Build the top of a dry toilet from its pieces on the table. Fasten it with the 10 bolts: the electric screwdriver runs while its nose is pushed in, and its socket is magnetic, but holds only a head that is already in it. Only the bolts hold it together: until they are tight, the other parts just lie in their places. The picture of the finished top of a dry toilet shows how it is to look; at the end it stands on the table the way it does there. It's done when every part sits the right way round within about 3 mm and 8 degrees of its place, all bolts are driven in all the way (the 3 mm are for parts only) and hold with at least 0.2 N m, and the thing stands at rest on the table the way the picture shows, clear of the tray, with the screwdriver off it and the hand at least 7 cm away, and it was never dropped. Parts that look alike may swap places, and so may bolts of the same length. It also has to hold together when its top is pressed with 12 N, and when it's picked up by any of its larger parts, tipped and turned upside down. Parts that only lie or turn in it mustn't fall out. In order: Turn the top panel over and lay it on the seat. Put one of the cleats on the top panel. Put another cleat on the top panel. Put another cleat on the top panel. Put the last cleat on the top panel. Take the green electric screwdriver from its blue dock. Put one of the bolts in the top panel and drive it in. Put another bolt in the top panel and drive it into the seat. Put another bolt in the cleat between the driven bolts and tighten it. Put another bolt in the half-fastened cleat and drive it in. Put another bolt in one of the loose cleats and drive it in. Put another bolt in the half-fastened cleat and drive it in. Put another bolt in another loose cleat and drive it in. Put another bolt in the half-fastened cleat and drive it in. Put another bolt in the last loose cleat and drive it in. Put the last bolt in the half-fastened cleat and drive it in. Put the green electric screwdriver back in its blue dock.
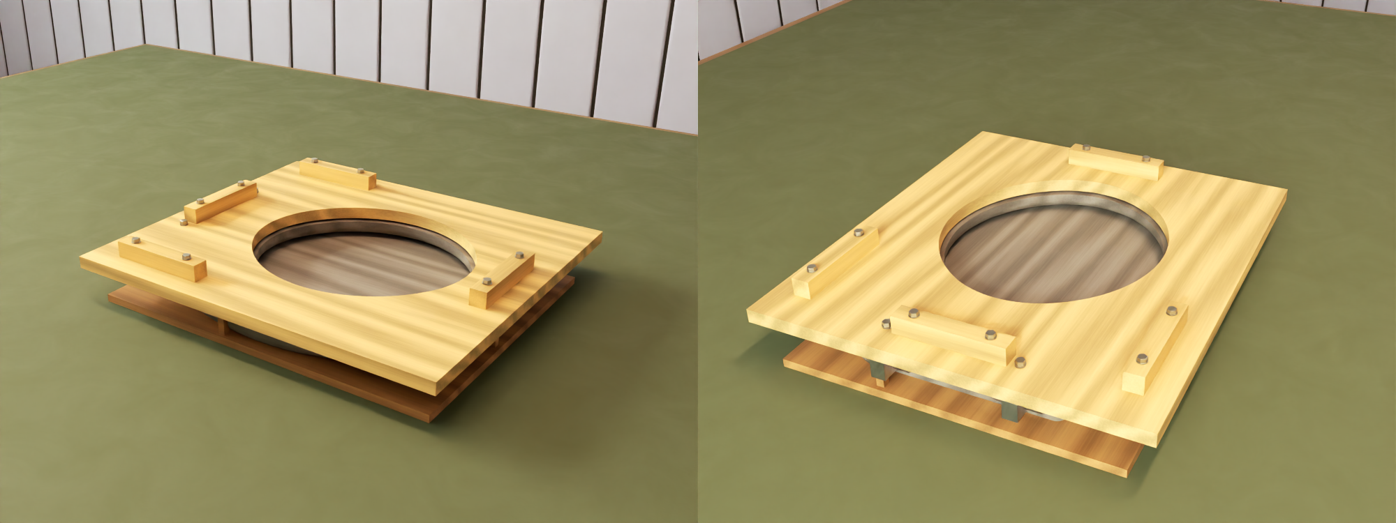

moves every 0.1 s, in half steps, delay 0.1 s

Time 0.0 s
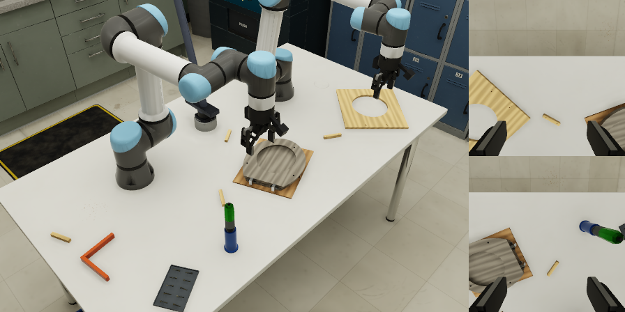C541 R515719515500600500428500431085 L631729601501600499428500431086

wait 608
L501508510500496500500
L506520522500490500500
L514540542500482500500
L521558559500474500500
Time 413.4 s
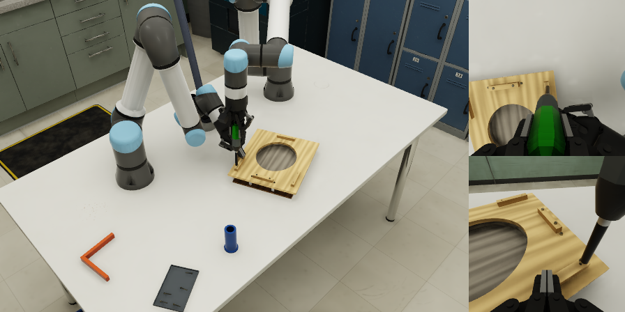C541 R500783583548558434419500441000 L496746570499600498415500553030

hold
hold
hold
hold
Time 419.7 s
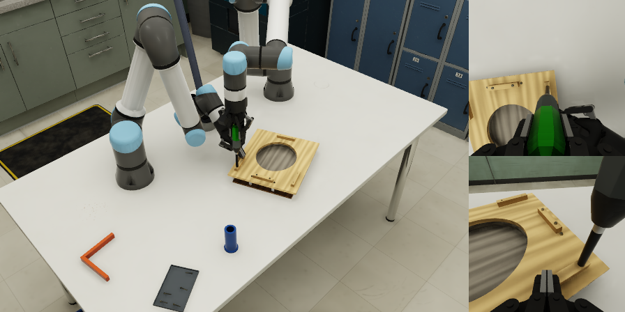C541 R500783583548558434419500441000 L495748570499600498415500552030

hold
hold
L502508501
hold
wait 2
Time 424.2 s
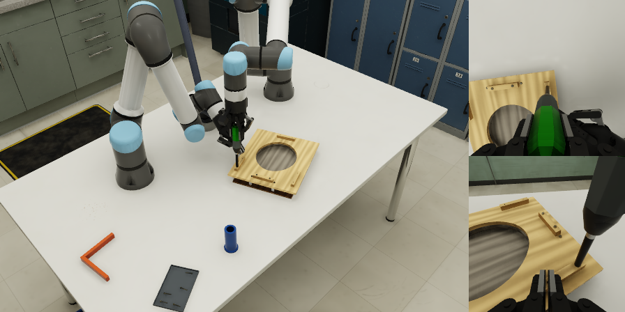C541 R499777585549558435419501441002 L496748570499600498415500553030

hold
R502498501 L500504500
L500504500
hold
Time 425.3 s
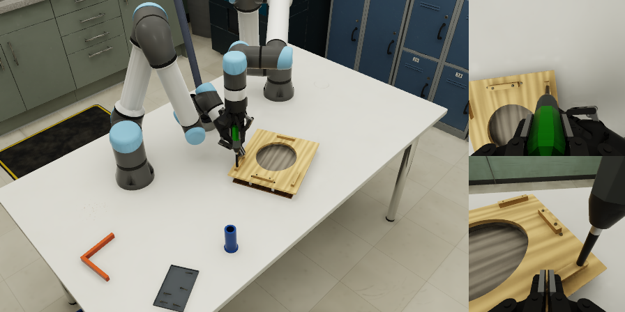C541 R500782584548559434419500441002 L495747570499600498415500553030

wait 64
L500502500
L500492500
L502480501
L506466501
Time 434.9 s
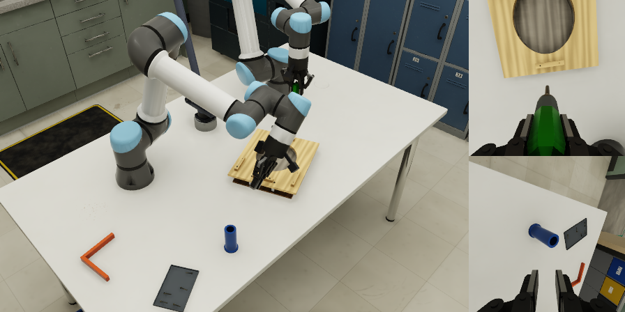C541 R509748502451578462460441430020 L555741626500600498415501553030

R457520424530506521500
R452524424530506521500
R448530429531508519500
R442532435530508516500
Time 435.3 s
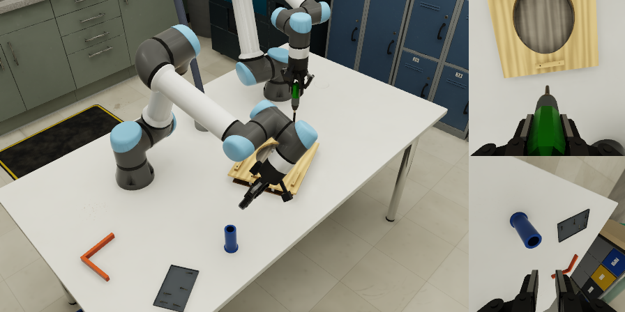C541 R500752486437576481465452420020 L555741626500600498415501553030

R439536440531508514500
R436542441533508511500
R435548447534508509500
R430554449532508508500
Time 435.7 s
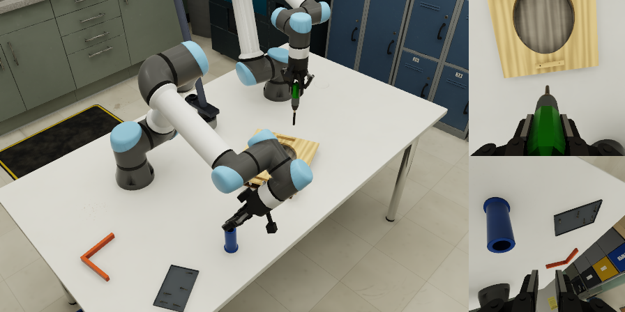C541 R487760472429571503464468412020 L555741626500600498415501553030

R426560451532510508500
R424560455533510506500
R427560458531508505500
R444556470525506504500
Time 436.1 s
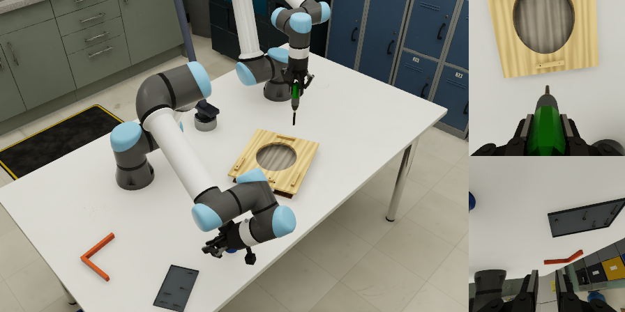C541 R471773461426563525459489409020 L555741626500600498415501553030

R461554484517504502500
R480540494506502501500
R491528500
R499514502
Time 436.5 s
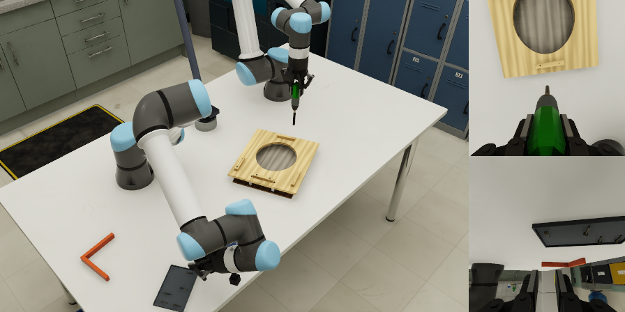C541 R462785457426557536456500410020 L555741626500600498415501553030

hold
R500500500
L500498500
hold
hold
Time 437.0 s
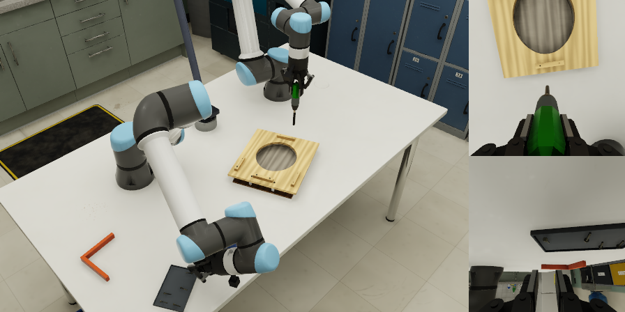C541 R462786457426557536456500410020 L555741626500600498415501553030

L494496494
L487496486
L470494470
L453490452
L442486439
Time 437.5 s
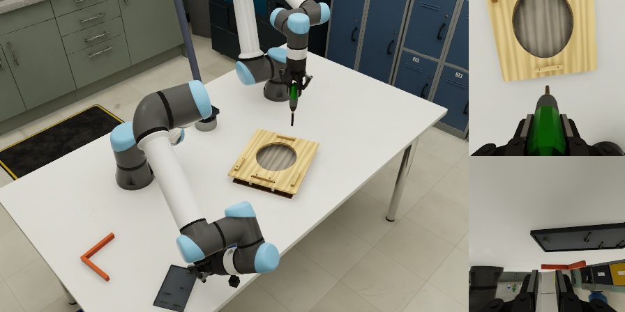C541 R462786457426557535456500410020 L551740623500600498415501552030

L437488432
L434488428
L431486429
L431486429
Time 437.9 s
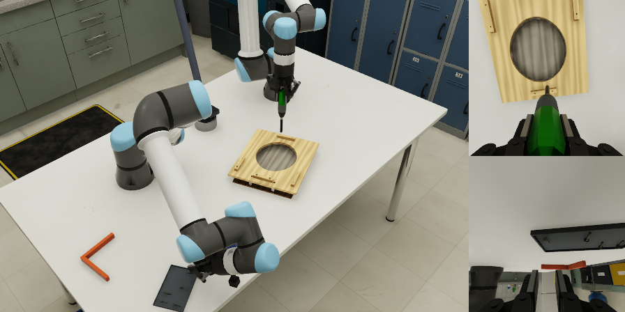C541 R462786457426557535456500410020 L536738607500600499415501553030

L433486430
L438488435
L443488437
L460492456
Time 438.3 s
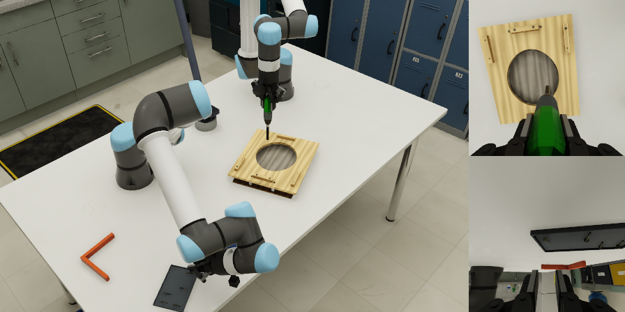C541 R462786457426557535456500410020 L524735594500600499415501553030

L483496482
L497498496
hold
hold
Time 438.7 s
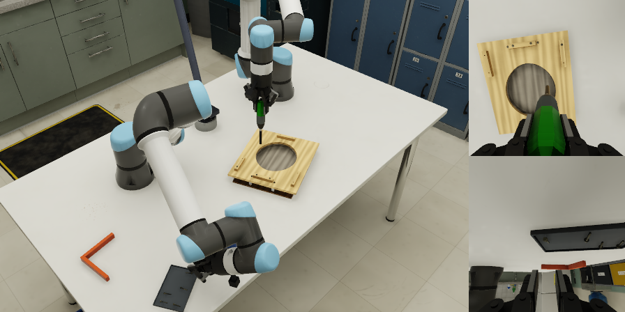C541 R461786457426557536456500410020 L519734588500600498415501553030

hold
L500498500
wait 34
R499504502500500500491
R495510504
R493520505500502500500
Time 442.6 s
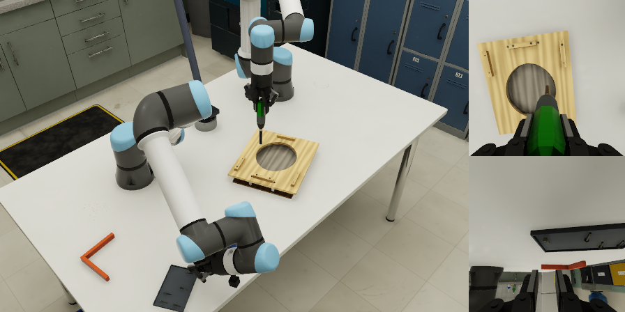C541 R462786457426557535456500410020 L519734588500600498415501553030

R491528504500504500500
R491532504500504500500
R489532503
R492526502500502500500
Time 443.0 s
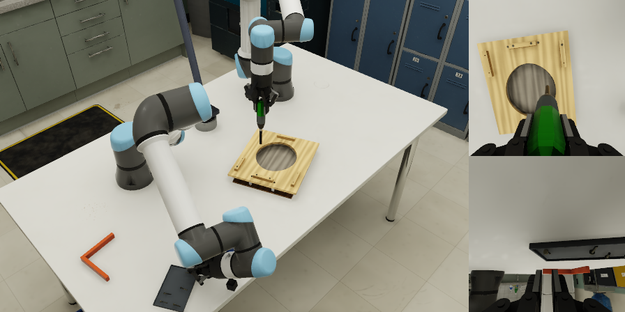C541 R459792458427557537454500411011 L519734588500600498415501553030

R496518503
R500512500
R498506495
R498504492
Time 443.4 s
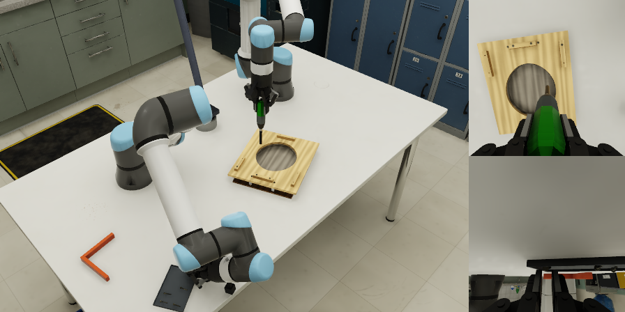C541 R459796459427557538454500411012 L519734588500600498415501553030

R499504490
R498504492
R498504495
R500504500
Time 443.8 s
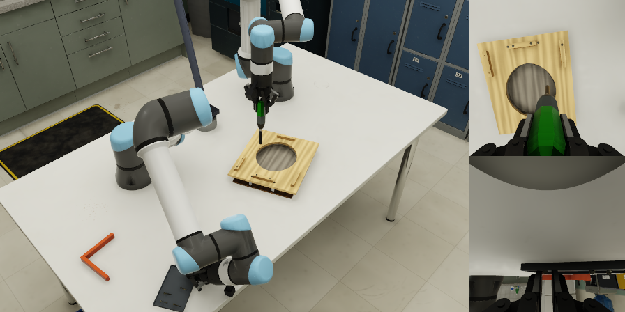C541 R458796457427557538454500411011 L519734588500600498415501553030

hold
R500506500500500500494
R500506500500500500494
R500506500498500499492
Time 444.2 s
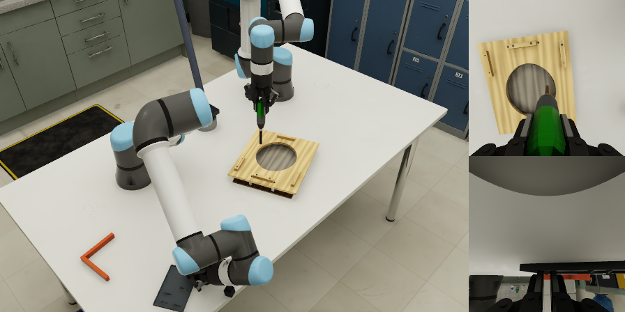C541 R458797457427557538454500411006 L519734588500600498415501553030

R501502498
hold
R500506500
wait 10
R499496502 L518498505
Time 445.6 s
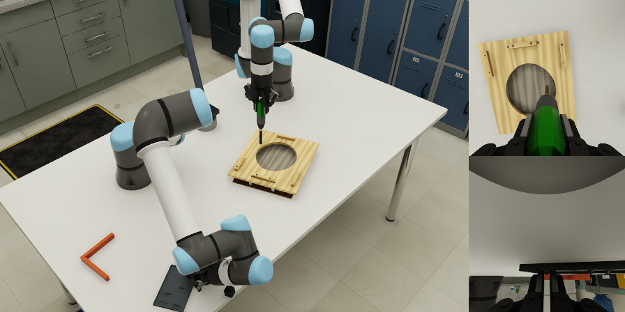C541 R458797457427557538454499411006 L519734588500600498415501553030

R499482502 L540498510
R500458504 L538496509
R503440506499500497500 L519498503
R510440528496500491500
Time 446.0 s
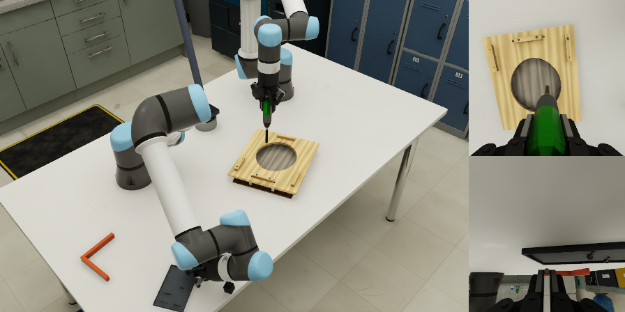C541 R458789458428558537454499411006 L525734589499600498415500553030

R516456554493500483500
R523470576489498478500
R528480592487500473500
R533482599485500469500
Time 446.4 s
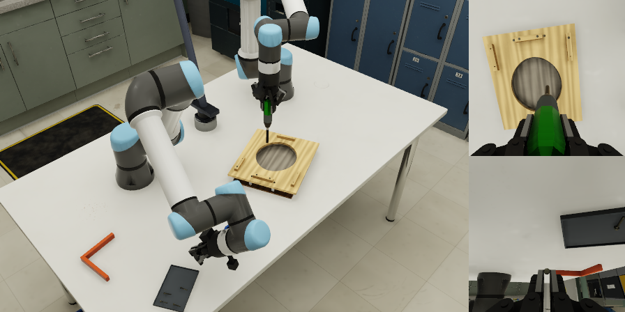C541 R463781473437571533454500411006 L525734589500600498415501553030

R536482601485498469500
R535480599485498469500
R532480597485500469500
R530480596486500467500
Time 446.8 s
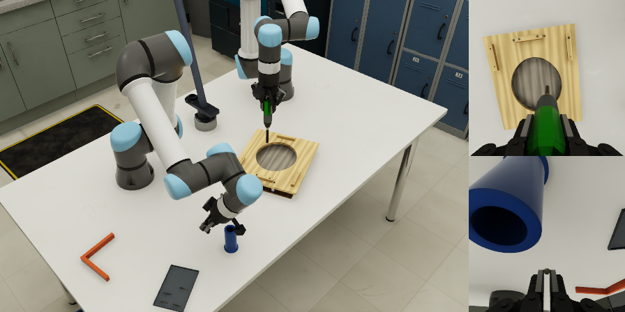C541 R469778492452584524455500410006 L525734589499600498415501553030

R527482598488500468500
R527482598487500470500
R531484594487500470500
R535484599487498470500
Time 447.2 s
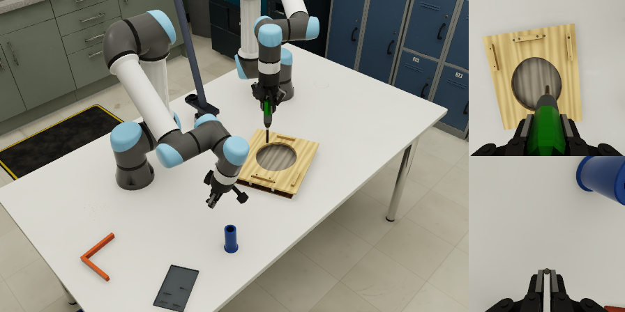C541 R476774516475596513456500410006 L525734589499600498415501553030

R534484600487498470500
R534486602486500467500
R531492598488500468500
R529496598487498470500
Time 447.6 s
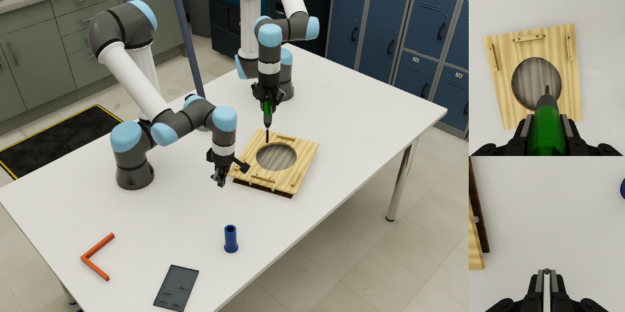C541 R483771537497600502457500410006 L525734589499600498415501553030

R529496598487498470500
R529496598486500467500
R532498597486500467500
R534500598487498470500
